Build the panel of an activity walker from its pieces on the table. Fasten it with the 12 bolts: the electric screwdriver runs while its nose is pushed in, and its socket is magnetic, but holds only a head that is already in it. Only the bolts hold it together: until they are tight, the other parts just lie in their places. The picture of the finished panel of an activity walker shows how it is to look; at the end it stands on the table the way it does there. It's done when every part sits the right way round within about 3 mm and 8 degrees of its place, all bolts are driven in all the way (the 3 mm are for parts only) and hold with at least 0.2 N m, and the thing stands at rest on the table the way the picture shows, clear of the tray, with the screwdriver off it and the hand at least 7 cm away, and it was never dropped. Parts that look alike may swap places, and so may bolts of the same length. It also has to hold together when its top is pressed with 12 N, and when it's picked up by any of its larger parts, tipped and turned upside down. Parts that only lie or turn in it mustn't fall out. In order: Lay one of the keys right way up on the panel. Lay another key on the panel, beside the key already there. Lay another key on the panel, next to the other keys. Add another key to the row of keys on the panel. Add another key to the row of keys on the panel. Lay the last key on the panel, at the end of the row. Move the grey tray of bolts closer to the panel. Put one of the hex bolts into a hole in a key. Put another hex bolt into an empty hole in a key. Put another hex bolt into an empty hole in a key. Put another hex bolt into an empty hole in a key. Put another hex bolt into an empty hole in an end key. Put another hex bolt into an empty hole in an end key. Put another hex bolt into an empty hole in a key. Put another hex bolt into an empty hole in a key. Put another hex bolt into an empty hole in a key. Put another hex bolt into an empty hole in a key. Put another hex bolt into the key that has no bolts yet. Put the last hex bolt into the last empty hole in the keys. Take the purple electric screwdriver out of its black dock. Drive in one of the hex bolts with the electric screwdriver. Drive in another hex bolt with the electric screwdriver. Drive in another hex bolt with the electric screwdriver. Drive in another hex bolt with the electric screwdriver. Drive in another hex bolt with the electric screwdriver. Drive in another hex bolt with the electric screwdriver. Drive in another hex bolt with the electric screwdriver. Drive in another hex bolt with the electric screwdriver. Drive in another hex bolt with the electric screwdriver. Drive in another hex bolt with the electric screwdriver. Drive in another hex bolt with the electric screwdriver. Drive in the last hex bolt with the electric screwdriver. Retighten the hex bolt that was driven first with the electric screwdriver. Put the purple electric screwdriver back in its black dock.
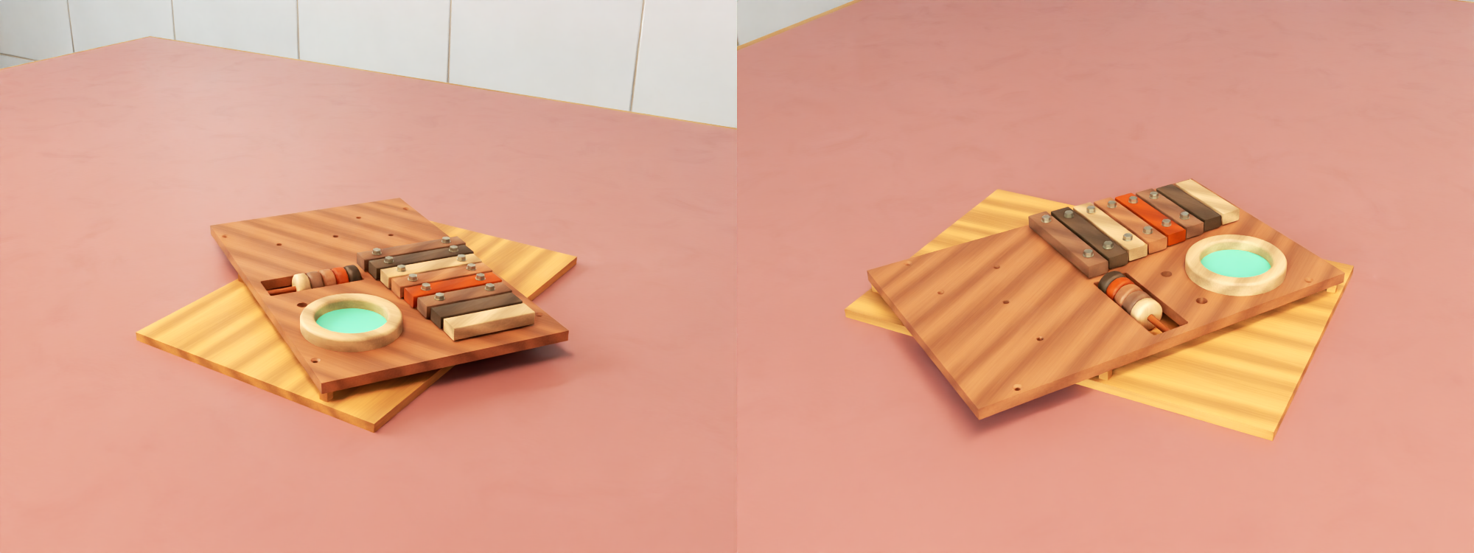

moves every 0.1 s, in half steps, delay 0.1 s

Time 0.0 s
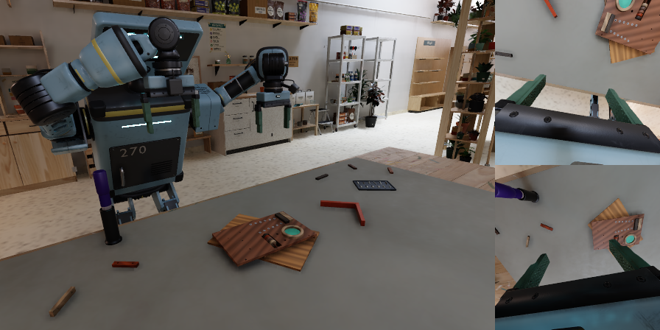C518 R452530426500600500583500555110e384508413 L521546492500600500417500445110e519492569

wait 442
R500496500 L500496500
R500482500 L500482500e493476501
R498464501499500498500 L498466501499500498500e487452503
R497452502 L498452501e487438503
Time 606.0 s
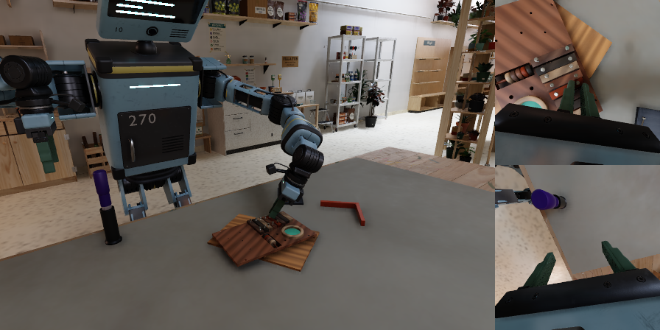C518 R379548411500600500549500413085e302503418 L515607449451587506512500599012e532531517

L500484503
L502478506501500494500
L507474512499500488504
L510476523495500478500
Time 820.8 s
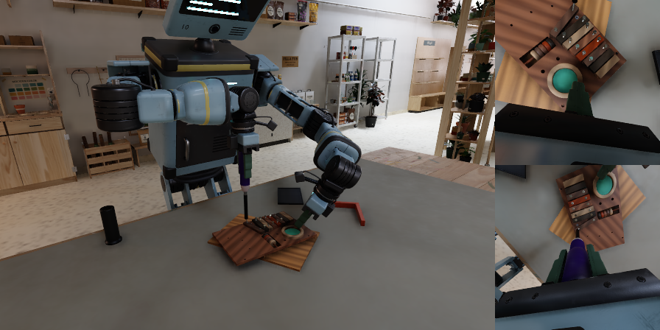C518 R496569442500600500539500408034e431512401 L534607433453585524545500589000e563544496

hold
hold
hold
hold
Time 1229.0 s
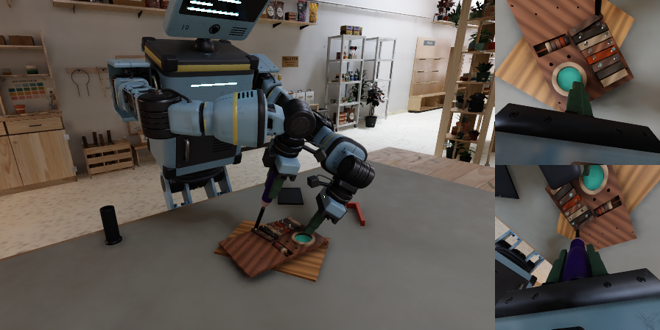C518 R512573420474592529514534407034e450519410 L539607423447585506512500599000e560548495

hold
hold
hold
hold
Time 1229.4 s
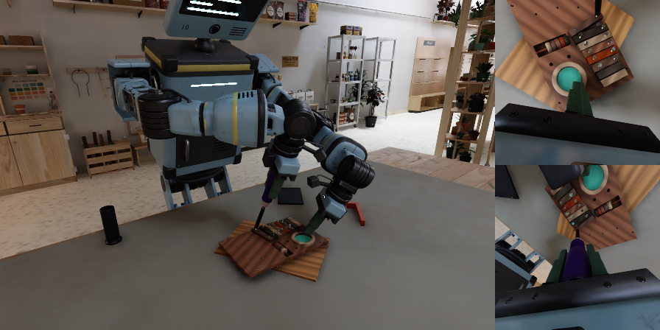C518 R512573420474592529514534407034e450519410 L539607423447585506512500599000e560548495

hold
hold
hold
hold
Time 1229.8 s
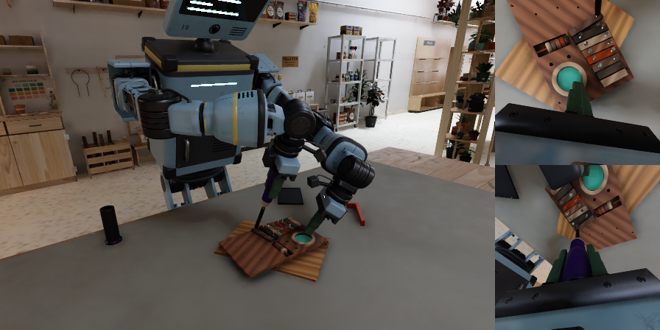C518 R512573420474592529514534407034e450519410 L539607423447585506512500599000e560548495

hold
hold
hold
hold
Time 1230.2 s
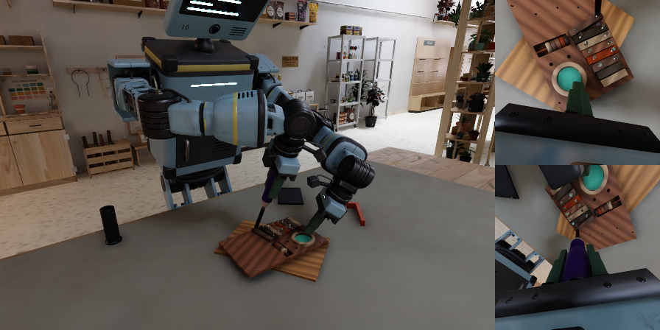C518 R512573420474592529514534407034e450519410 L539607423447585506512500599000e560548495

hold
hold
hold
hold
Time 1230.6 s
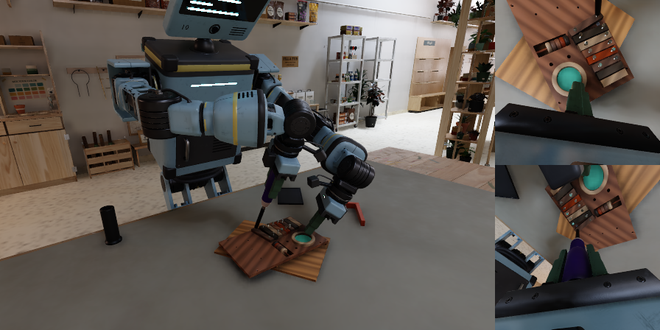C518 R512573420474592529514534407034e450519410 L539607423447585506512500599000e560548495

hold
hold
hold
hold
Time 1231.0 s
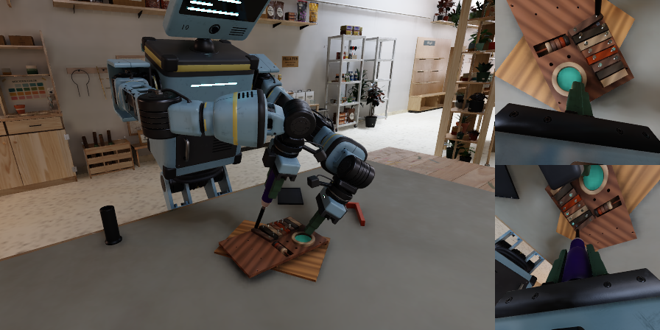C518 R512573420474592529514534407034e450519410 L539607423447585506512500599000e560548495

hold
hold
hold
hold
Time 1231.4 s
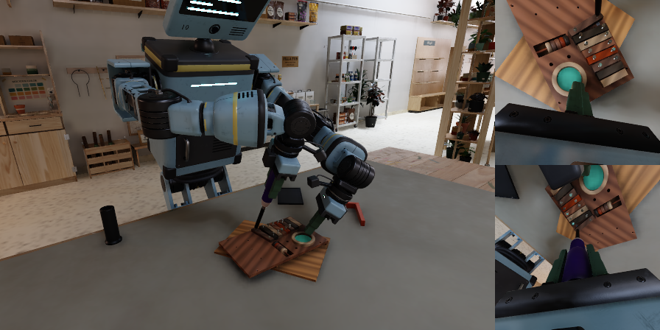C518 R512573420474592529514534407034e450519410 L539607423447585506512500599000e560548495

hold
hold
hold
hold
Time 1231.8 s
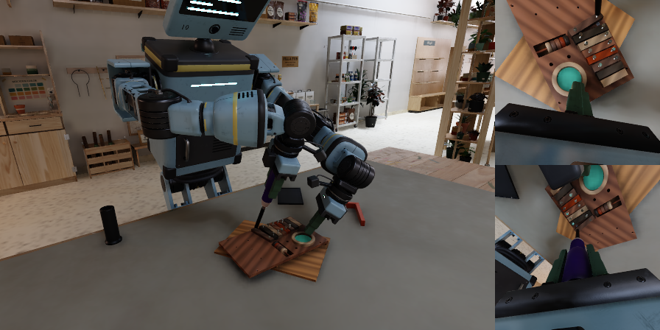C518 R512573420474592529514534407034e450519410 L539607423447585506512500599000e560548495

hold
hold
hold
hold
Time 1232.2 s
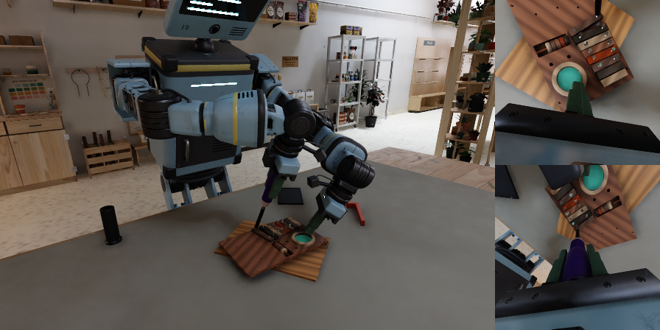C518 R512573420474592529514534407034e450519410 L539607423447585506512500599000e560548495

hold
hold
hold
hold
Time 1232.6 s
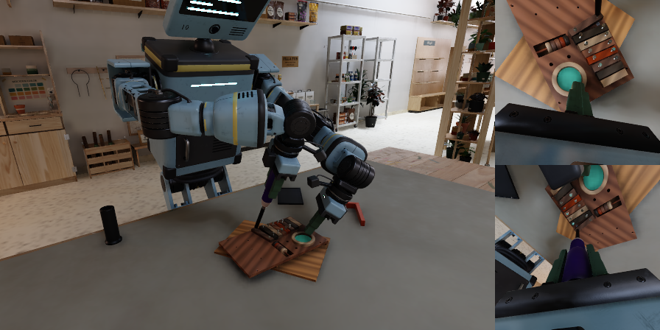C518 R512573420474592529514534407034e450519410 L539607423447585506512500599000e560548495

hold
hold
hold
hold
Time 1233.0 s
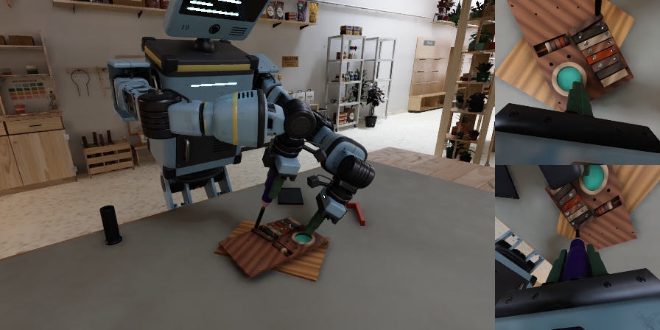C518 R512573420474592529514534407034e450519410 L539607423447585506512500599000e560548495

hold
hold
hold
hold
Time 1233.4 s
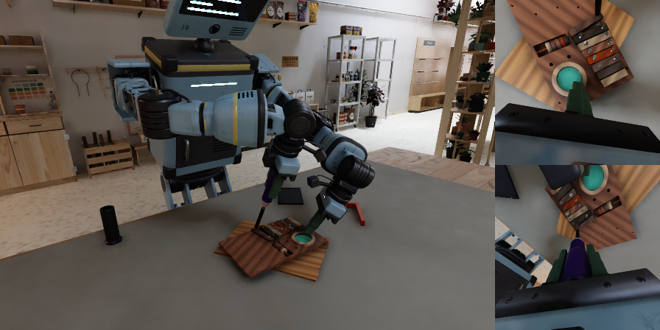C518 R512573420474592529514534407034e450519410 L539607423447585506512500599000e560548495

hold
hold
hold
hold
